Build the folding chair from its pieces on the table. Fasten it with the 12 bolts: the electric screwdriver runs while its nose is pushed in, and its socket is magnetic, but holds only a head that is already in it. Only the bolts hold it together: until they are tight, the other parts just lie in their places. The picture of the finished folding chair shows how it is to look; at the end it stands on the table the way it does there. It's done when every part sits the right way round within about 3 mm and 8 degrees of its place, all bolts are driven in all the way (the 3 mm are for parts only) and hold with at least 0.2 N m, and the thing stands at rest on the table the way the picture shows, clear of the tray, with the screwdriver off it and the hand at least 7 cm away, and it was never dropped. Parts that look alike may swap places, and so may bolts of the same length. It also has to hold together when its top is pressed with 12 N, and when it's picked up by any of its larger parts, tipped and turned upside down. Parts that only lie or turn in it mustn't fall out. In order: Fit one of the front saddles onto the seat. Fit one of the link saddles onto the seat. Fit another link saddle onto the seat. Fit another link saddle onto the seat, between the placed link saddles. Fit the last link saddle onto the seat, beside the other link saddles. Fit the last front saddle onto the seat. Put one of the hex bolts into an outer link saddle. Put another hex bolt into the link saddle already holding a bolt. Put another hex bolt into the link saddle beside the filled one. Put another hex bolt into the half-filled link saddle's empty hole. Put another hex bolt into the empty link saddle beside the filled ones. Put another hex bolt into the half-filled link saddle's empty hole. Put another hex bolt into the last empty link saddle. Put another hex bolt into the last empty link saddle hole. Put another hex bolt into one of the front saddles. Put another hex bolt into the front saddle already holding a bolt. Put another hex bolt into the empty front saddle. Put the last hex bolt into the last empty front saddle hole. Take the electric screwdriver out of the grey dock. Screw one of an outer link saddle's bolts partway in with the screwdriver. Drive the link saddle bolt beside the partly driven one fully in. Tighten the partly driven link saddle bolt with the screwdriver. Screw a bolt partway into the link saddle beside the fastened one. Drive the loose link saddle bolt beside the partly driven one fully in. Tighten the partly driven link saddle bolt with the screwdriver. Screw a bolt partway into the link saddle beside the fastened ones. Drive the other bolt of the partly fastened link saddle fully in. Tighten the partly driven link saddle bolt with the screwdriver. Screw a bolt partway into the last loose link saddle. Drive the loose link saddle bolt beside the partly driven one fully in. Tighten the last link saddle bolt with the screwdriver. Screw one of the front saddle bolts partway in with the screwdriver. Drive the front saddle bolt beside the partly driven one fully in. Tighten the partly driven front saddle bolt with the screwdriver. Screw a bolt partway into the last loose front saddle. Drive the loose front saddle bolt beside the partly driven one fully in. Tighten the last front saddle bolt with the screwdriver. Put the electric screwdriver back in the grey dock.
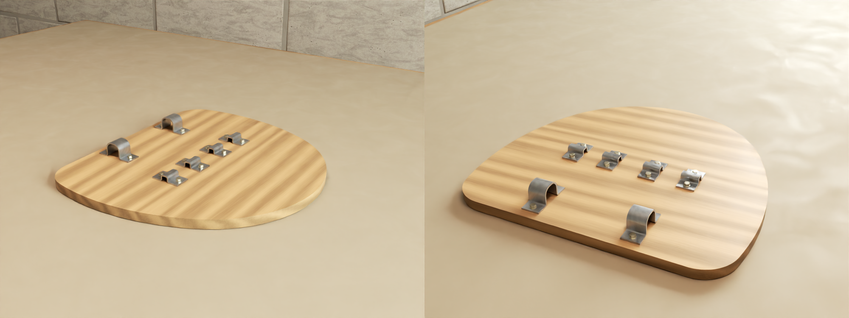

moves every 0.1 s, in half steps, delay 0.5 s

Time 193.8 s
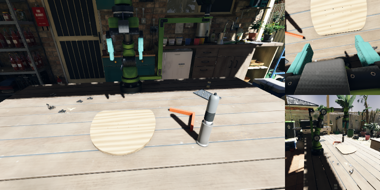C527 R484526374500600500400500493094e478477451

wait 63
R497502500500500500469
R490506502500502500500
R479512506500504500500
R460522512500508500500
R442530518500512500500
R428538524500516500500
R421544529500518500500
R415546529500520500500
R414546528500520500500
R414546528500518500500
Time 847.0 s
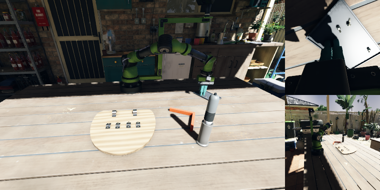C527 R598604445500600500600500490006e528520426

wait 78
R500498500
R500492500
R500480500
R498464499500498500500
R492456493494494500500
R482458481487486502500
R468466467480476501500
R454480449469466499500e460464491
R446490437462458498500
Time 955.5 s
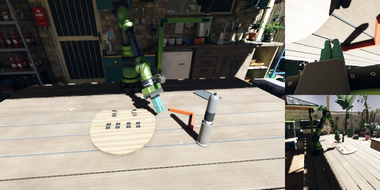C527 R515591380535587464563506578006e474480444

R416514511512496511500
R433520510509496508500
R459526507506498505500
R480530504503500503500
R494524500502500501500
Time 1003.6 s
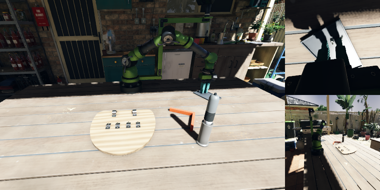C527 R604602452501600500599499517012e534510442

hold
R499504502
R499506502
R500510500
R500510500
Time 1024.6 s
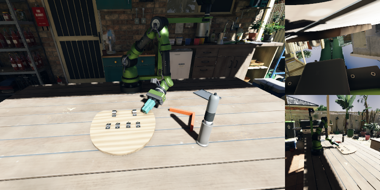C527 R500595390440542432575500434006e518494442

R488498505507582480500
R489500506504584480500
R492500506502584480500
R495502503497584482500
R496502502495584482500
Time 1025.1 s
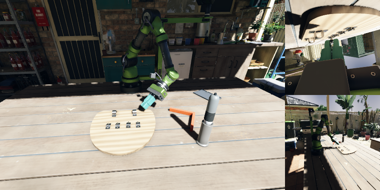C527 R497590390427558464544499410006e510491438

R499500502490584481500
R501500498488584484500
R503500497486582485500
R501500498485582487500
R503500500482584490500
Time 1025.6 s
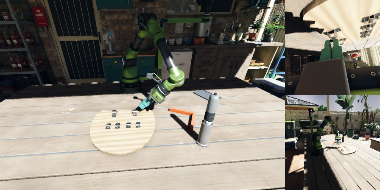C527 R495590392434572522468499405006e503496427

R503502500481584494500
R503502500480582496500
R503502500480582498500
R501500498479584503500
R500500497479584506500
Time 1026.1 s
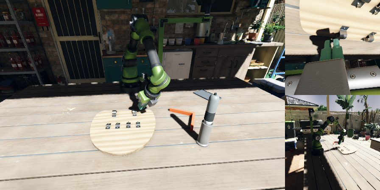C527 R496590391476584548410499456006e492495424

R498500496482584508500
R497500495484584510500
R494500495485584514500
R491500495488584516500
R490500494491584516500
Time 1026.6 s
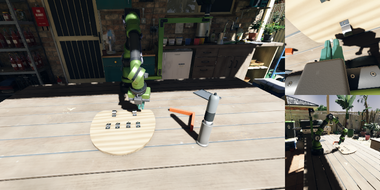C527 R496591391511593535405499532006e486487432

R490500494495584514500
R490500494497584513500
R488502492499586513500
R488502492501586511500
R489502491502586510500
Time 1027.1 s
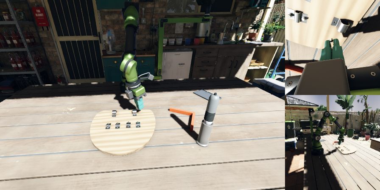C527 R495591390518598509455499589006e488481442

R488500492505586510500
R488500492506586508500
R487502494506586508500
R488502495508586507500
R490502496509582505500
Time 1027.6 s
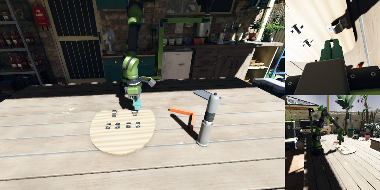C527 R492591388508600497532500595006e493481445

R493504496509576502500
R494510498507560501500
R497516497504540501500
R498522499502522501500
R499524502
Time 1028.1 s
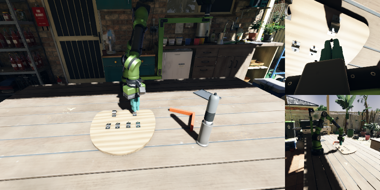C527 R488591386500600501590500543006e502484443

R499520502
R500514500
hold
R500502500
hold
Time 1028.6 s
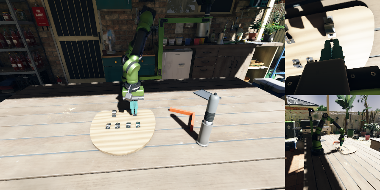C527 R487595385500600505600500504006e507489439

hold
hold
hold
hold
hold
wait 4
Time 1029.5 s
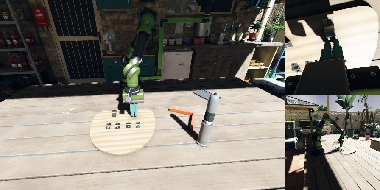C527 R487598385500600505600500504006e507489438

hold
R500502500
R501506498
R501508498
R501508498
R501506498
R500504500
hold
R500502500500500500500
hold
R499500502
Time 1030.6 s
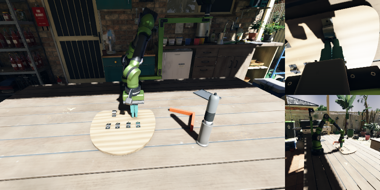C527 R488599385500600505600500504006e507490437

R500502503
hold
hold
hold
R502500501
R502502501
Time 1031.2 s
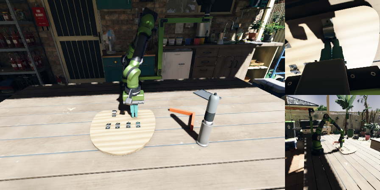C527 R487599385500600505600500504006e507490437

R503502500
R501504498
R500502497
R498502496
R497502497
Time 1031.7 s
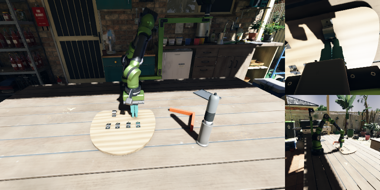C527 R488600386500600505600500504006e507490437

R497502500
R497502503
hold
R500502503
hold
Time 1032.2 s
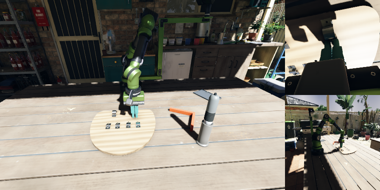C527 R488600385500600505600500504006e508491436

hold
R502502501
hold
hold
R500502500
hold
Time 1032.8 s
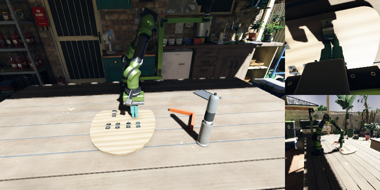C527 R488601385500600505600500504006e507491436

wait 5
Re524514500
R500502500500500500520
hold
hold
hold
R500500500
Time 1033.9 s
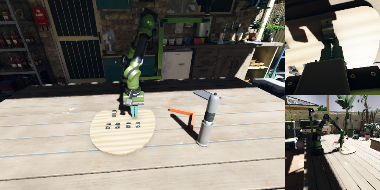C527 R488601385500600505600500504006e509492436

hold
hold
hold
hold
hold
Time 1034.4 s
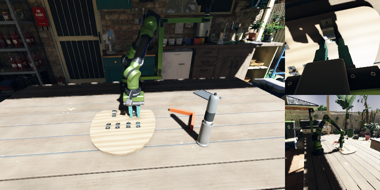C527 R488601385500600505600500504026e511492436

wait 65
R500496500
R502488501
R502478501
R506472502500498500500
R516470509500492500500
R534472519500484500504
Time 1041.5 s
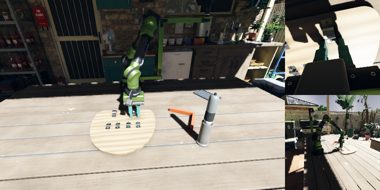C527 R488600385500600505600500504026e511492437

R556480533500472500500
R572490545500464500500e489472549
R583500551500458500500e474470541
R588502554500456500500e470474535
R593500555498454499500e473480527
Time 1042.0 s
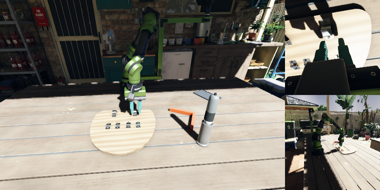C527 R493593388499600505599500513026e510488443

R594498556498454499500e479484521
R594498554498454499500e485490514
R594498554501454498500e496496507
R595500552501454498500e507502504
R597502551500456497500e514506499
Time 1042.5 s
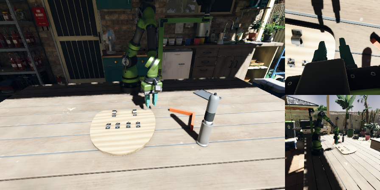C527 R514592401498600504588500547030e505481454

R594504551500456497500
R591504551500454497500e524512494
R595502552500454500500e525514490
R595500552500456500500
R594500554500454497500e532520491
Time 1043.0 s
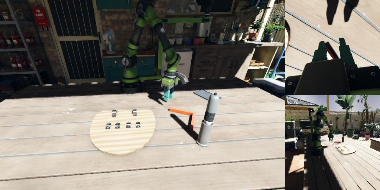C527 R539592415497600502561500580030e505480456

R594500554500454497500e533524484
R594498554500456497500e536528481
R596498555500454497500e543534482
R597500553501454498500e547542483
R597502553501456498500e551550481
